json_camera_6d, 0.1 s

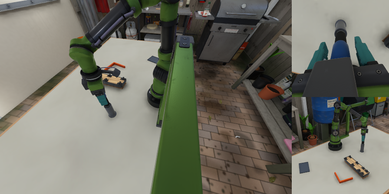R -206 0 466, -5 64 77, -39 -72 57, 64. Camera 540, 0 -62 -78
{"arm": {"position": [-0.206, 0.000, 0.466], "rotation": [-0.919, 0.271, -0.285, -0.390, -0.723, 0.570], "gripper": 0.064}}

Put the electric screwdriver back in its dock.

{"arm": {"position": [-0.193, -0.012, 0.462], "rotation": [-0.921, 0.268, -0.283, -0.386, -0.724, 0.571], "gripper": 0.064}}
